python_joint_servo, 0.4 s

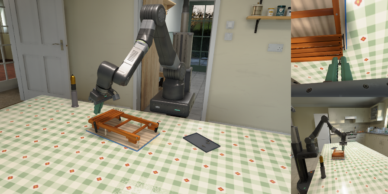R joints 12 50 78 -27 57 107, 577 -259 118, -12 -36 -93, 97 -24 -3, 6. Torso joints 432. Base. Camera 1383 274 504, -90 -32 -31, -34 94 3
arm.servo_j([0.215, 0.876, 1.368, -0.469, 0.991, 1.867])
arm.gripper.move(0.006)
torso.move(0.432)
base.move(0.000, 0.000, 0.000)

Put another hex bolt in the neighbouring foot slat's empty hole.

arm.servo_j([0.220, 0.923, 1.388, -0.537, 0.932, 1.931])
arm.gripper.move(0.000)
